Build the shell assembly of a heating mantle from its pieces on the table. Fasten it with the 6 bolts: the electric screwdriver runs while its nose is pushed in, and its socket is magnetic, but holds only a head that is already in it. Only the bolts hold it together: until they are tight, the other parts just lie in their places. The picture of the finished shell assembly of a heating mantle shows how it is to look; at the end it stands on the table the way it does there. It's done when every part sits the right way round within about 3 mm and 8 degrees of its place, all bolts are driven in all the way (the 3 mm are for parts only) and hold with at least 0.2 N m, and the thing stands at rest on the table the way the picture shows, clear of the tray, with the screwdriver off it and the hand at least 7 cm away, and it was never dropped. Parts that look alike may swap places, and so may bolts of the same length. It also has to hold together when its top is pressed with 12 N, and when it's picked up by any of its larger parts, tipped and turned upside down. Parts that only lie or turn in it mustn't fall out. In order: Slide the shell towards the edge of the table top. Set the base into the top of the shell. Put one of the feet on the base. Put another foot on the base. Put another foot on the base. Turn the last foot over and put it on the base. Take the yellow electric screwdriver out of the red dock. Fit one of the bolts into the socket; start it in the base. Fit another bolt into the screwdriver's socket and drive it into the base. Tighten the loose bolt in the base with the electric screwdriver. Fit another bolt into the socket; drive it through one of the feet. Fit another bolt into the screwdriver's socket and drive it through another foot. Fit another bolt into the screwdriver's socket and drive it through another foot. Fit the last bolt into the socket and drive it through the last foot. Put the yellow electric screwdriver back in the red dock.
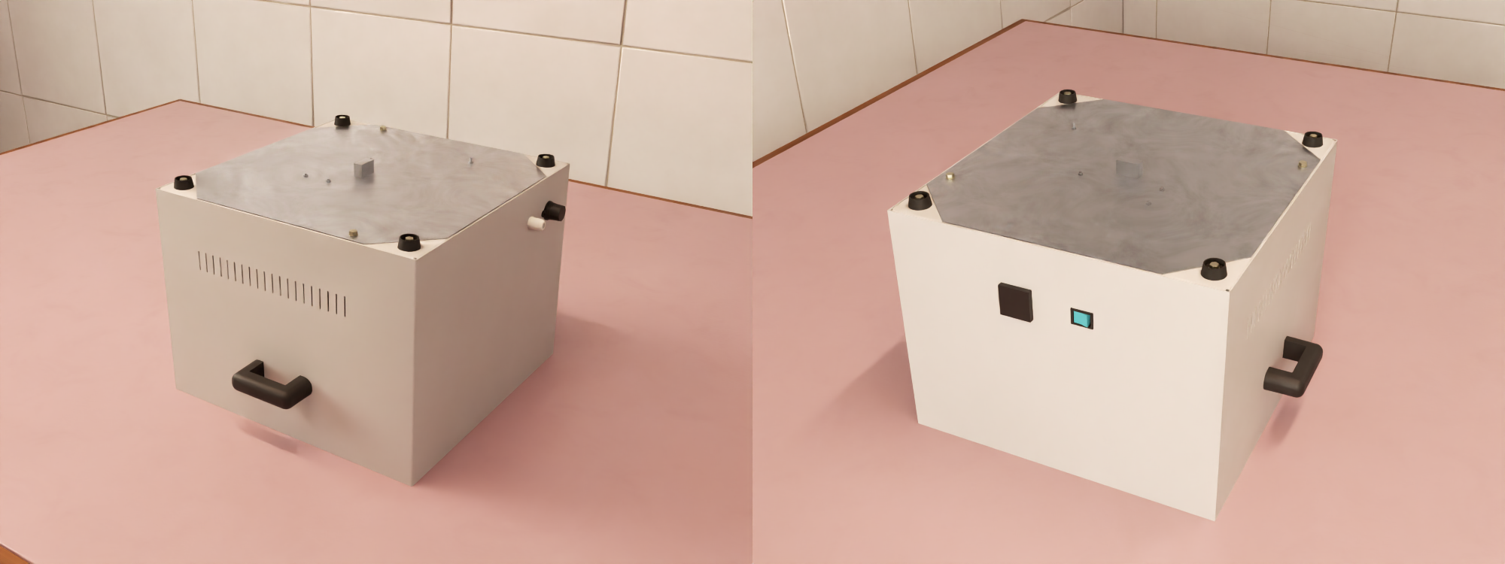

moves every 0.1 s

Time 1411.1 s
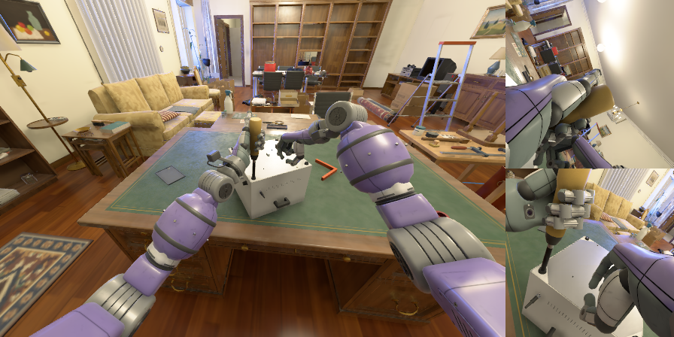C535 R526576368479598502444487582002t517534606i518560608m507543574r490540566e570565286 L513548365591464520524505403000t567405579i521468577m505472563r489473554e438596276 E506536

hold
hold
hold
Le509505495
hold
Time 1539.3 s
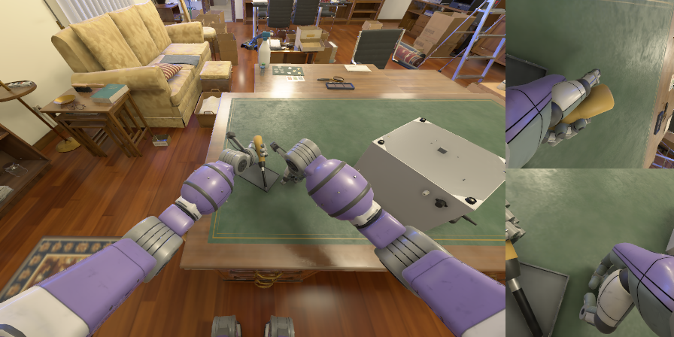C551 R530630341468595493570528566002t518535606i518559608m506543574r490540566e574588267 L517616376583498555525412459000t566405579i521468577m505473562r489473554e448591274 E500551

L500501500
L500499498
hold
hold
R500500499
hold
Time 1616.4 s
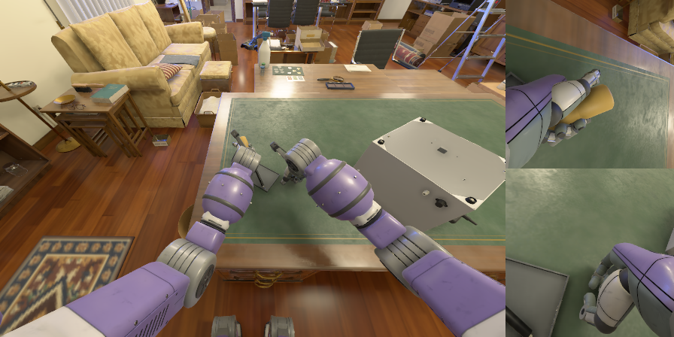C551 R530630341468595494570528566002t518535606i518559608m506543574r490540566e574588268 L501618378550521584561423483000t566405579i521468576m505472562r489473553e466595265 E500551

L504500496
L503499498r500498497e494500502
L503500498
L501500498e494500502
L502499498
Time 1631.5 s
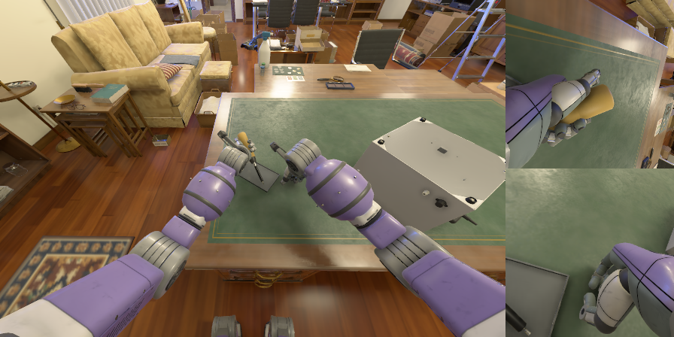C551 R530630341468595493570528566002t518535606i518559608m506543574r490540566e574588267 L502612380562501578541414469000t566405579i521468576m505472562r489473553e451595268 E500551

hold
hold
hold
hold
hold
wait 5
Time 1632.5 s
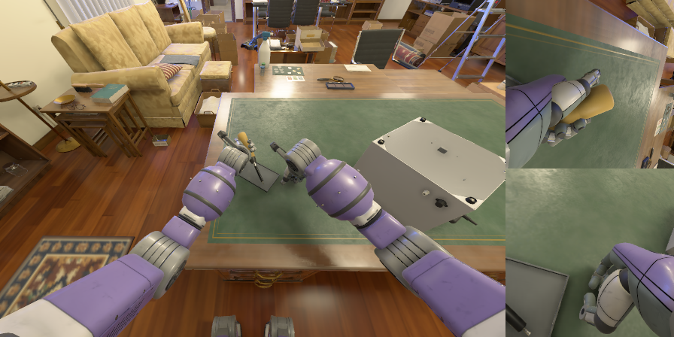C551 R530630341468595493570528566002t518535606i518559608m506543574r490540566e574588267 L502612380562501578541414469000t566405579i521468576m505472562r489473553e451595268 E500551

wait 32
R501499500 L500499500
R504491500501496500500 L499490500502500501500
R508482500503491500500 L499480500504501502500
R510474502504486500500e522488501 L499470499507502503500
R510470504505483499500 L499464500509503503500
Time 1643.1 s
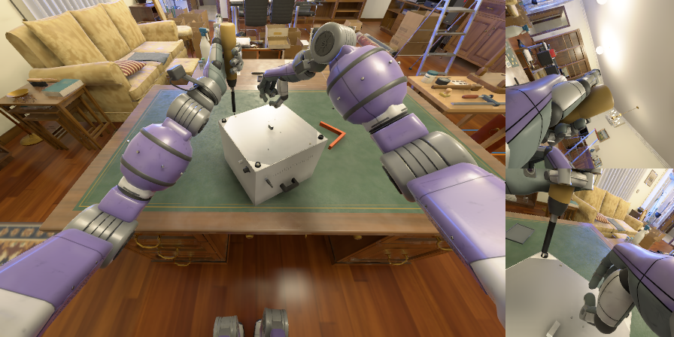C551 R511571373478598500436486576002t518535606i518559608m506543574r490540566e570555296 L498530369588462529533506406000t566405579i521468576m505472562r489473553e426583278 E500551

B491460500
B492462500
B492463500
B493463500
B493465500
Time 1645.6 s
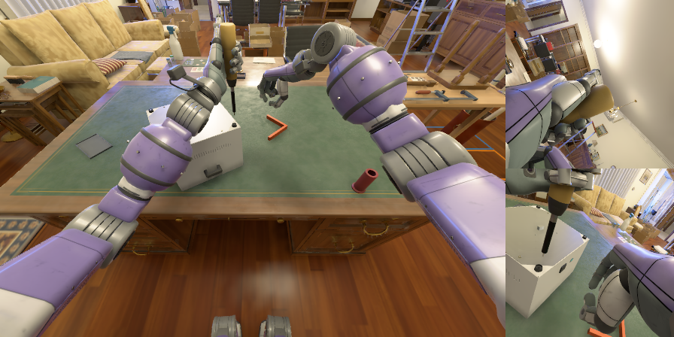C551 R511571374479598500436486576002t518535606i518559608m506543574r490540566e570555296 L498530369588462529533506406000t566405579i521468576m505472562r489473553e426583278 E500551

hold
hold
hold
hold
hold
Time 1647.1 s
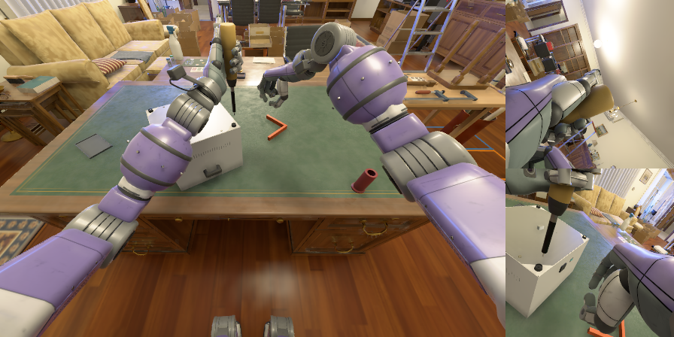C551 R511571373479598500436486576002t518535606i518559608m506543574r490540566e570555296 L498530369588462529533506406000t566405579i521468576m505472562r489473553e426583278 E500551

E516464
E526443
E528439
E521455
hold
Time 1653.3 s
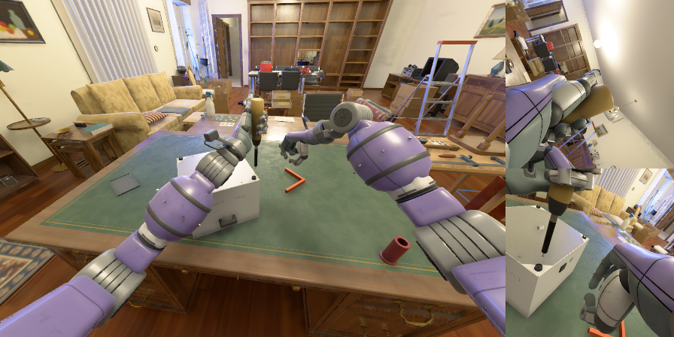C536 R528576368479598503446486583002t518535606i518559608m506543574r490540566e577560284 L514535365591462518521506403000t566405579i521468576m505472562r489473553e432588284 E507536

hold
hold
hold
hold
hold
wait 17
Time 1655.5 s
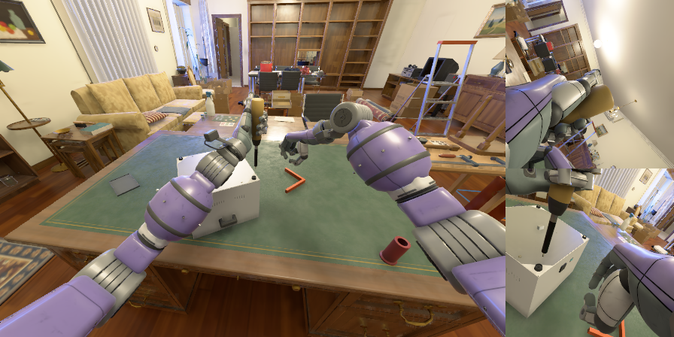C536 R528576368479598503446486583002t518535606i518559608m506543574r490540566e577560284 L514535365591462518521506403000t566405579i521468576m505472562r489473553e432588284 E507536

hold
hold
hold
hold
hold
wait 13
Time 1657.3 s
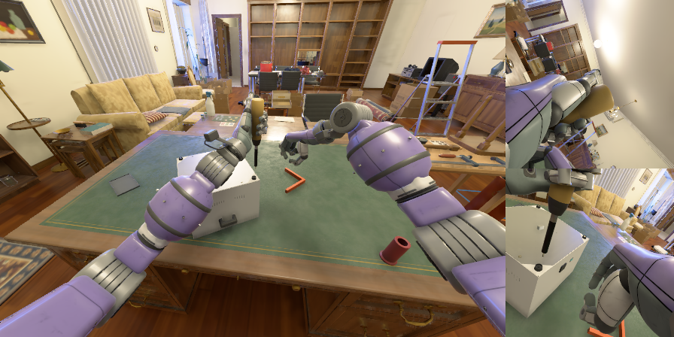C536 R528576368479598503446486583002t518535606i518559608m506543574r490540566e577560284 L514535365591462518521506403000t566405579i521468576m505472562r489473553e432588284 E507536

hold
hold
hold
hold
hold
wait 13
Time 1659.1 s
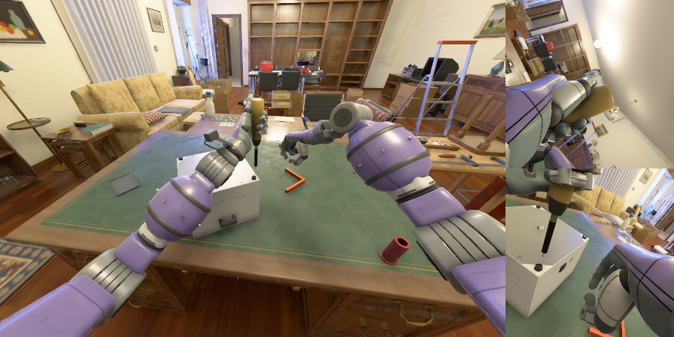C536 R528576368479598503446486583002t518535606i518559608m506543574r490540566e577560284 L514535365591462518521506403000t566405579i521468576m505472562r489473553e432588284 E507536

hold
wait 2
L500502500
L498507500500500500500
L497512500
L495514501499500499500
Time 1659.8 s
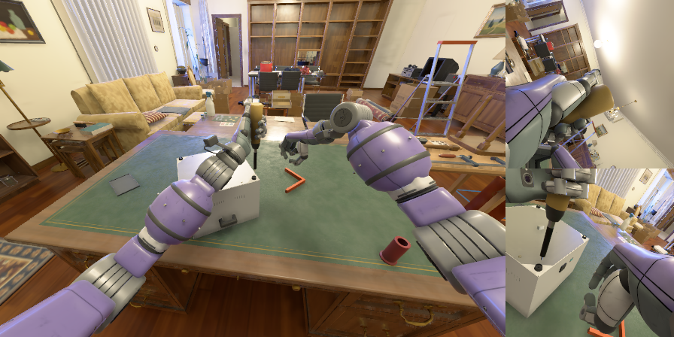C536 R528576368479598503446486583002t518535606i518559608m506543574r490540566e577560284 L513538365591462518522506403000t566405579i521468576m505473562r489473553e432589282 E507536

L495514502
L497510501
L500506500
hold
L500500500
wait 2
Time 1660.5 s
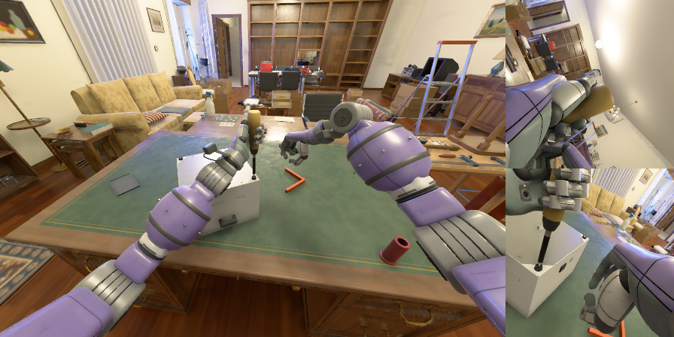C536 R528576368479598503446486583002t518535606i518559608m506543574r490540566e577560284 L512542365590461518522505402000t566405579i521468576m505473562r489473553e432591280 E507536

hold
hold
hold
hold
hold
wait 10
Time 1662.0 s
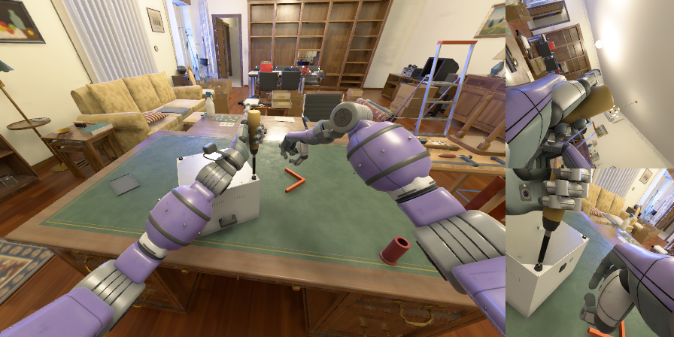C536 R528576368479598503446486583002t518535606i518559608m506543574r490540566e577560284 L512542365590461518522505402000t566405579i521468576m505473562r489473553e432591280 E507536

hold
hold
hold
hold
hold
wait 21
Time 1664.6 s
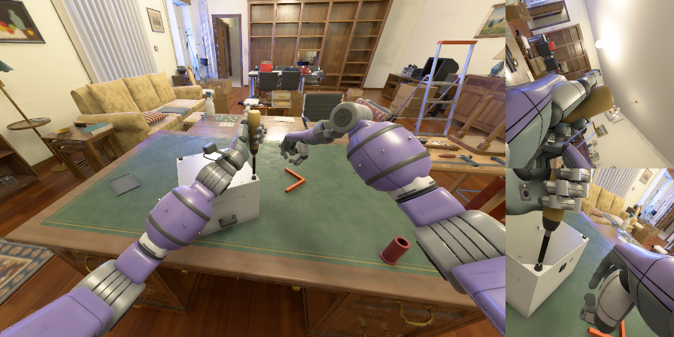C536 R528576368479598503446486583002t518535606i518559608m506543574r490540566e577560284 L512542365590461518522505402000t566405579i521468576m505473562r489473553e432591280 E507536

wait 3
L500500500
L501501500
L501502500
L500503500
L500503500
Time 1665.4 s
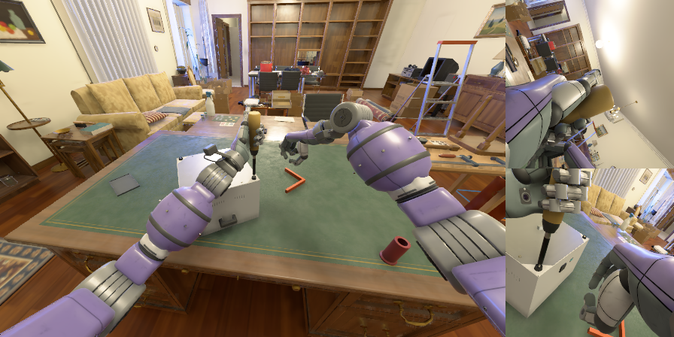C536 R528576368479598503446486583002t518535606i518559608m506543574r490540566e577560284 L512543365590461518522505402000t566405579i521468576m505473562r489473553e433592280 E507536

L500502500
L500501500
L499501500
L499501499
hold
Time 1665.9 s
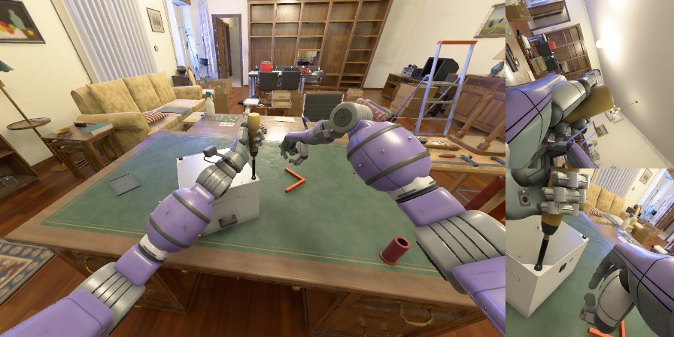C536 R528576368479598503446486583002t518535606i518559608m506543574r490540566e577560284 L512544365590461518522505402000t566405579i521468576m505473562r489473553e432592279 E507536

L501500499
hold
L501500501
hold
L500500501
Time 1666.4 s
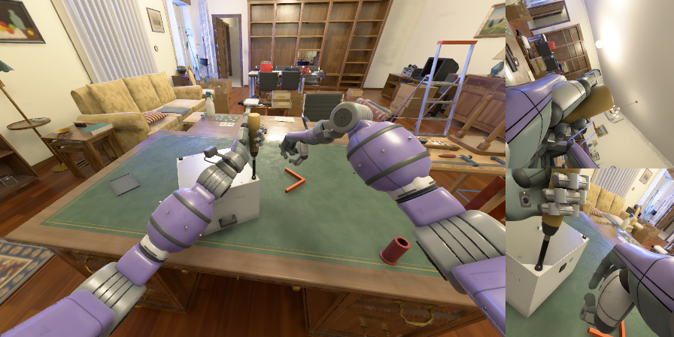C536 R528576368479598503446486583002t518535606i518559608m506543574r490540566e577560284 L512544365590461518522505402000t566405579i521468576m505473562r489473553e433592279 E507536

hold
L500500500
L500500499
hold
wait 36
L500500500
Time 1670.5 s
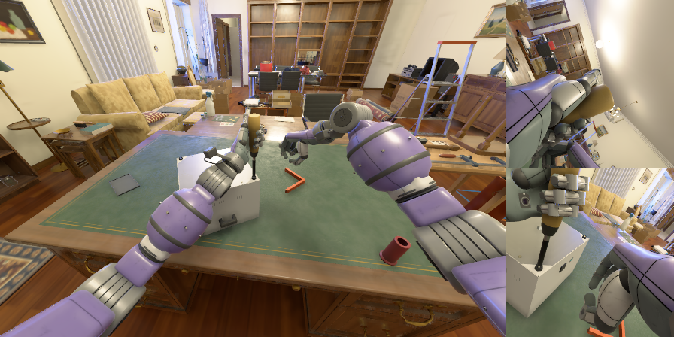C536 R528576368479598503446486583002t518535606i518559608m506543574r490540566e577560284 L512545365590461518522505402000t566405579i521468576m505473562r489473553e433592279 E507536

L499501500
L500501499
L500501499
L501501500
L501501500
hold
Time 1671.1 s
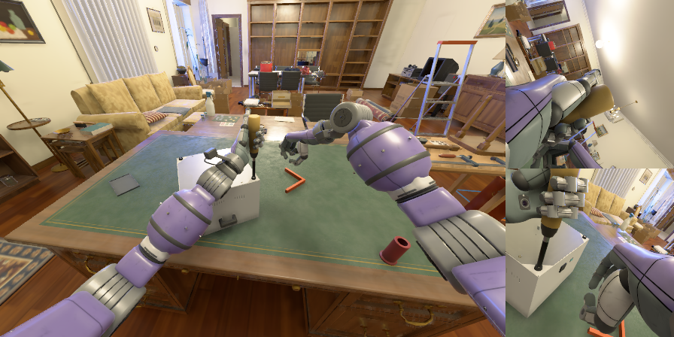C536 R528576368479598503446486583002t518535606i518559608m506543574r490540566e577560284 L512545365590461518522505402000t566405579i521468576m505473562r489473553e433593279 E507536

hold
hold
hold
hold
hold
hold
hold
hold
hold
L500502500
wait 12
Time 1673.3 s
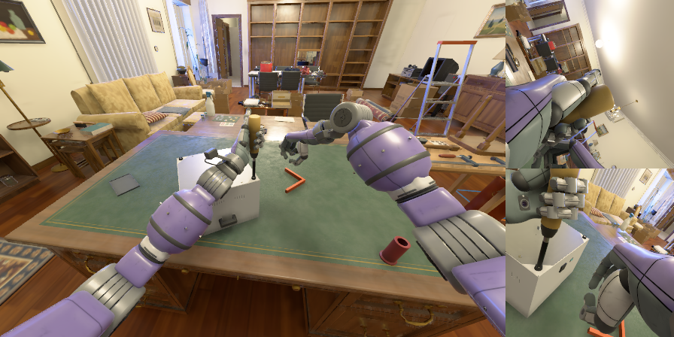C536 R528576368479598503446486583002t518535606i518559608m506543574r490540566e577560284 L512546365591461518521505402000t566405579i521468576m505472562r489473553e433592279 E507536

Le506504497
hold
hold
hold
hold
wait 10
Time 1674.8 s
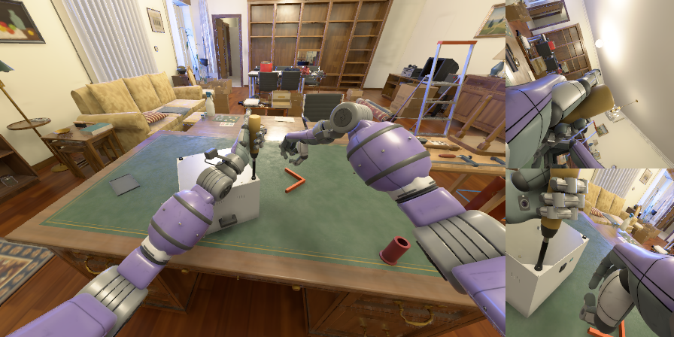C536 R528576368479598503446486583002t518535606i518559608m506543574r490540566e577560284 L513546365591462518521505402000t566405579i521468576m505472562r489473553e434593278 E507536

hold
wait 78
L500502501
hold
L500503500
hold
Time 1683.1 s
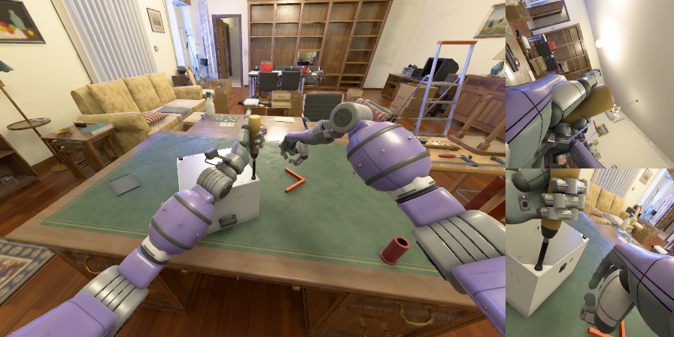C536 R528576368479598503446486583002t518535606i518559608m506543574r490540566e577560284 L513546365591462518521505402000t566405579i521468576m505472562r489473553e434593278 E507536

hold
hold
L500503501
hold
hold
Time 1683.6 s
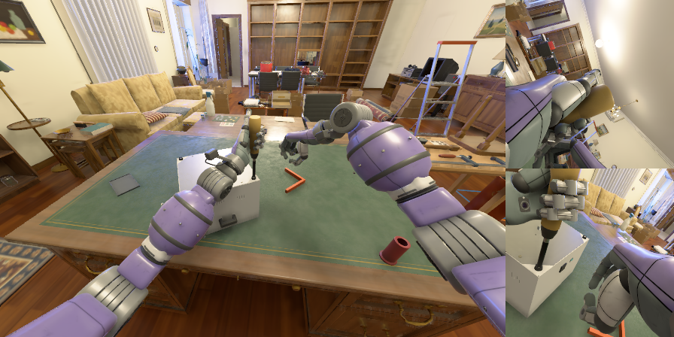C536 R528576368479598503446486583002t518535606i518559608m506543574r490540566e577560284 L513546365591462518521505402000t566405579i521468576m505472562r489473553e434593278 E507536

L500502500
hold
L501503500
hold
hold
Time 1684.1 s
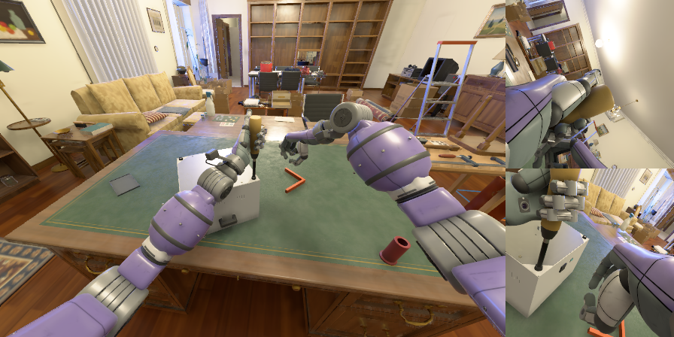C536 R528576368479598503446486583002t518535606i518559608m506543574r490540566e577560284 L513546365591462518521506402000t566405579i521468576m505472562r489473553e434593278 E507536

L500503501
hold
hold
L499502501
hold
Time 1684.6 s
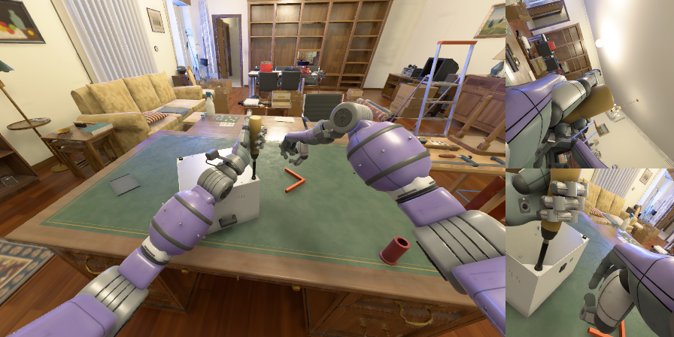C536 R528576368479598503446486583002t518535606i518559608m506543574r490540566e577560284 L513546365591462518521505402000t566405579i521468576m505472562r489473553e434593278 E507536

L500503500
L500503500
hold
hold
hold
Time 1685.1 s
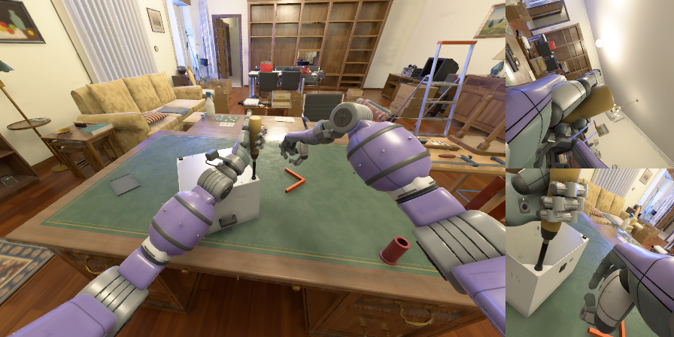C536 R528576368479598503446486583002t518535606i518559608m506543574r490540566e577560284 L513547365591462518521505402000t566405579i521468576m505472562r489473553e434593278 E507536

hold
hold
hold
hold
Le507506495
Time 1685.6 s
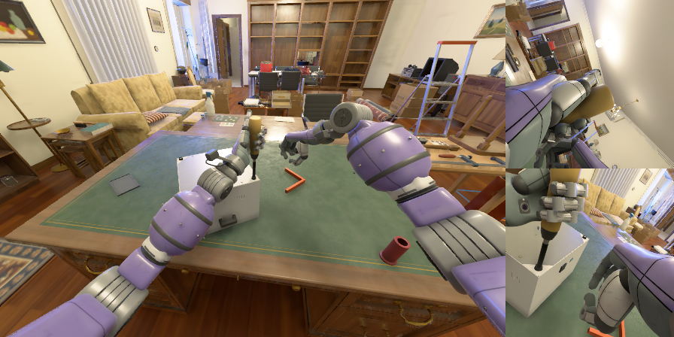C536 R528576368479598503446486583002t518535606i518559608m506543574r490540566e577560284 L513547365591462518521505402000t566405579i521468576m505472562r489473553e434593278 E507536

hold
hold
hold
hold
hold
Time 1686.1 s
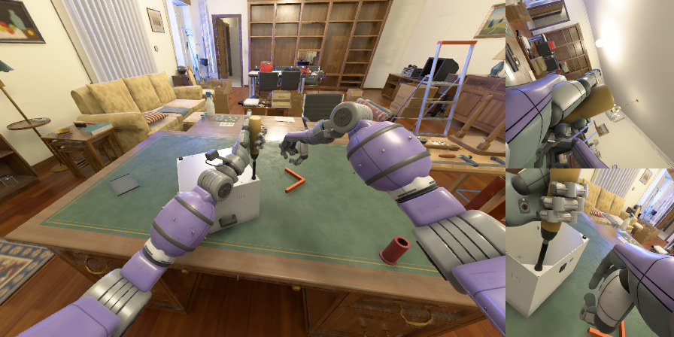C536 R528576368479598503446486583002t518535606i518559608m506543574r490540566e577560284 L513547365591462518521505402000t566405579i521468576m505472562r489473553e436594277 E507536

L500503500
hold
hold
L500503501
hold
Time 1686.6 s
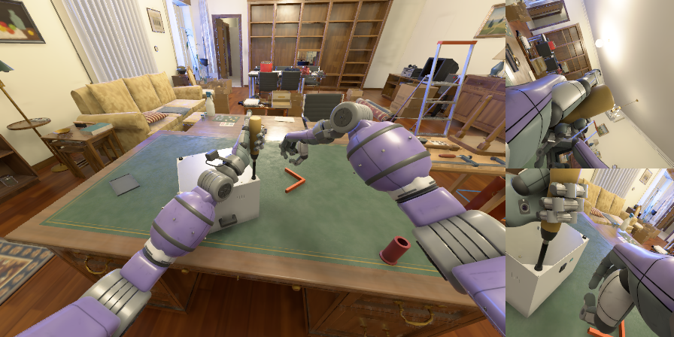C536 R528576368479598503446486583002t518535606i518559608m506543574r490540566e577560284 L513547365591462518521506402000t566405579i521468576m505472562r489473553e436594277 E507536

hold
L500503500
hold
L500503500
hold
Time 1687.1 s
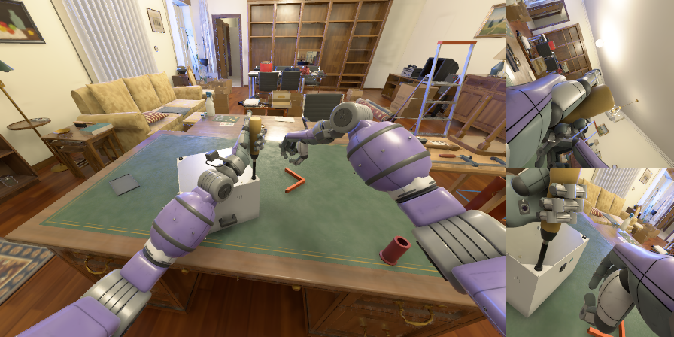C536 R528576368479598503446486583002t518535606i518559608m506543574r490540566e577560284 L513547365591462518521505402000t566405579i521468576m505472562r489473553e436594277 E507536

hold
L500504501
hold
hold
hold
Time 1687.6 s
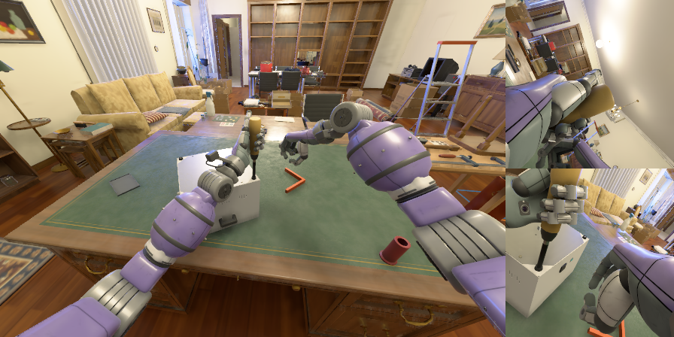C535 R528576368479598503446486583002t518535606i518559608m506543574r490540566e577560284 L513547365591462518522505403000t567405579i521468577m505472563r489473554e436595277 E507536

hold
hold
L500503500
hold
hold
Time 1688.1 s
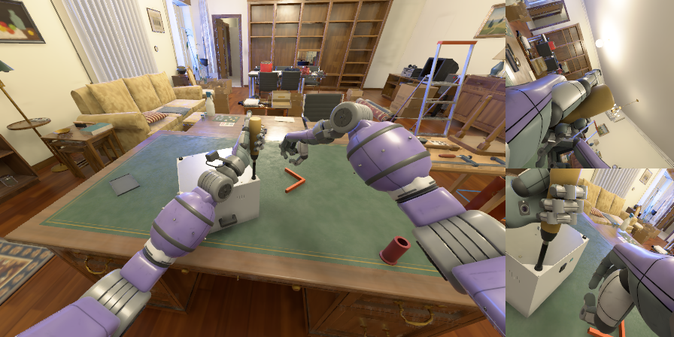C536 R528576368479598503446486583002t518535606i518559608m506543574r490540566e577560284 L513547365591462518521506402000t566405579i521468576m505472562r489473554e435594277 E507536

hold
hold
hold
hold
hold
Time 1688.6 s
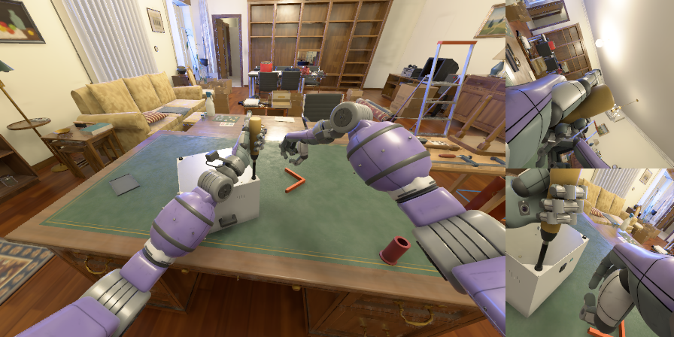C536 R528576368479598503446486583002t518535606i518559608m506543574r490540566e577560284 L513547365591462518521506402000t566405579i521468576m505472562r489473554e435594277 E507536

hold
hold
hold
Le505504496
hold
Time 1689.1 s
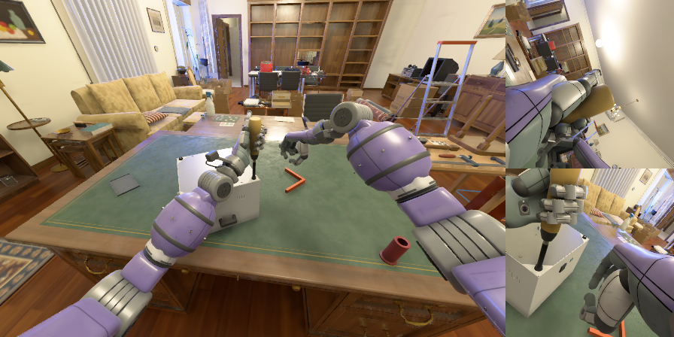C536 R528576368479598503446486583002t518535606i518559608m506543574r490540566e577560284 L513547365591462518521505402000t566405579i521468576m505472562r489473554e436595277 E507536

hold
hold
hold
hold
hold
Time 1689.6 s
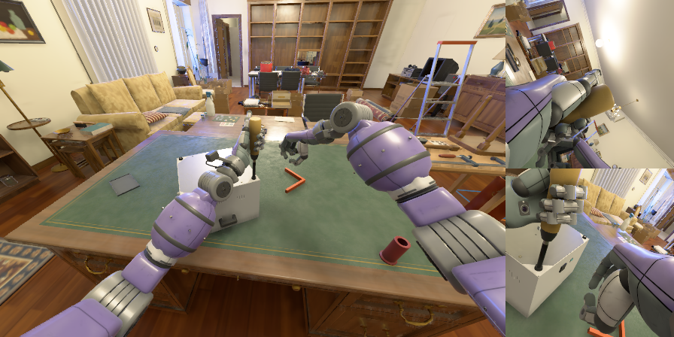C536 R528576368479598503446486583002t518535606i518559608m506543574r490540566e577560284 L513547365591462518521506402000t566405579i521468576m505472562r489473554e436595277 E507536

hold
hold
hold
hold
hold
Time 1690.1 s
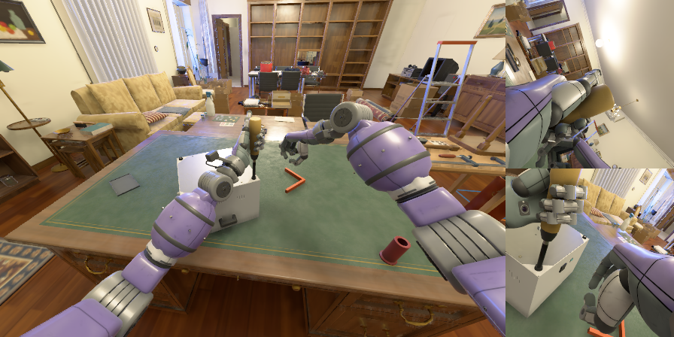C536 R528576368479598503446486583002t518535606i518559608m506543574r490540566e577560284 L513547365591462518521505402000t566405579i521468576m505472562r489473554e436595277 E507536

hold
hold
hold
hold
hold
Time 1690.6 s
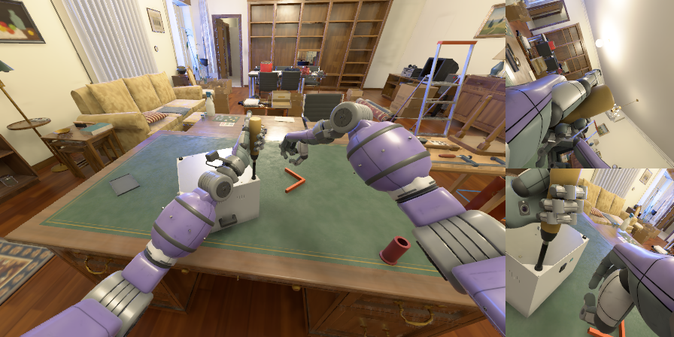C536 R528576368479598503446486583002t518535606i518559608m506543574r490540566e577560284 L513547365591462518521506402000t566405579i521468576m505472562r489473554e436595277 E507536

hold
hold
hold
hold
hold
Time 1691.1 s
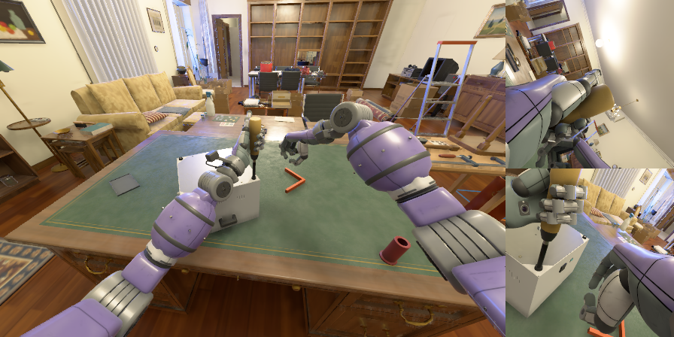C536 R528576368479598503446486583002t518535606i518559608m506543574r490540566e577560284 L513547365591462518521506402000t566405579i521468576m505472562r489473554e436595277 E507536

hold
hold
hold
hold
hold
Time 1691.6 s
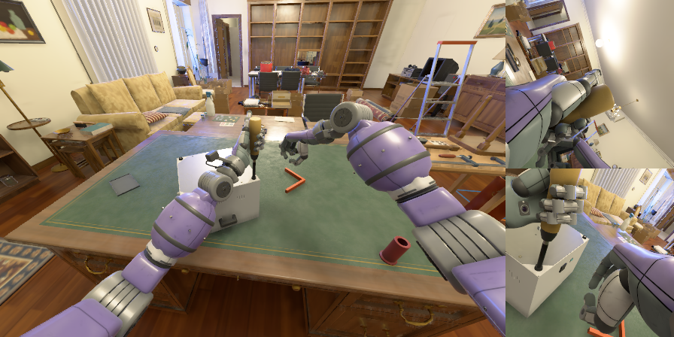C536 R528576368479598503446486583002t518535606i518559608m506543574r490540566e577560284 L513547365591462518521505402000t566405579i521468576m505472562r489473554e436595277 E507536

hold
hold
L499502500
L499500500
L498499501
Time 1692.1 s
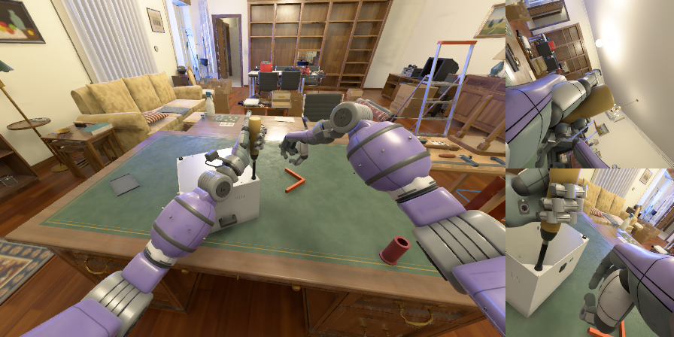C536 R528576368479598503446486583002t518535606i518559608m506543574r490540566e577560284 L513547365591462518521505402000t566405579i521468576m505472562r489473554e436595277 E507536

L498497501
L498496500
L499494500
L499494500
hold
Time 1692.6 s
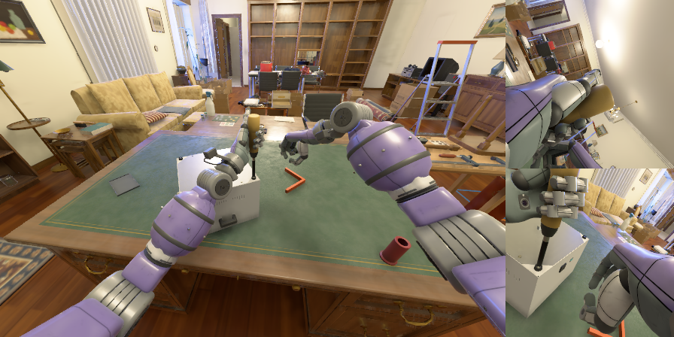C536 R528576368479598503446486583002t518535606i518559608m506543574r490540566e577560284 L512545365590461518521505402000t566405579i521468576m505472562r489473553e437595277 E507536

hold
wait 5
L500498500
L500492500
L501485500
L501480500
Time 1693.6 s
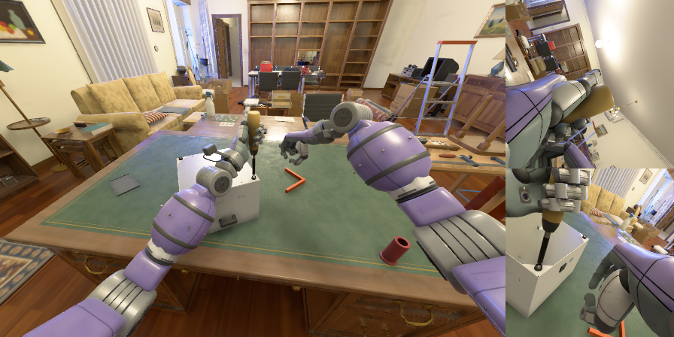C536 R528576368479598503446486583002t518535606i518559608m506543574r490540566e577560284 L512542365590461518521505402000t566405579i521468576m505472562r489473553e439595277 E507536

L500479499
L500480499
L500485500
L500490500
hold
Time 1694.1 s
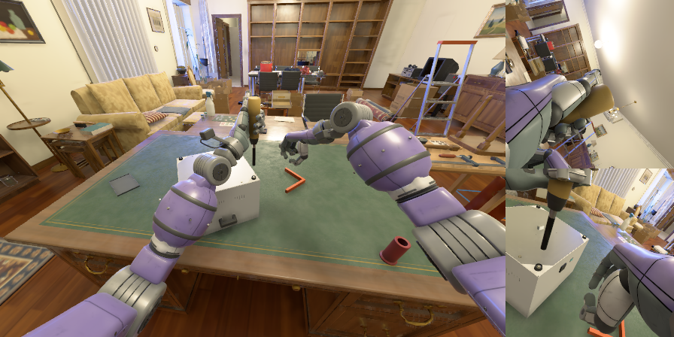C536 R528576368479598503446486583002t518535606i518559608m506543574r490540566e577560284 L512534365590461518521505402000t566405579i521468576m505472562r489473553e442594279 E507536

hold
hold
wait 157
B500499500
B500497500
B499494500
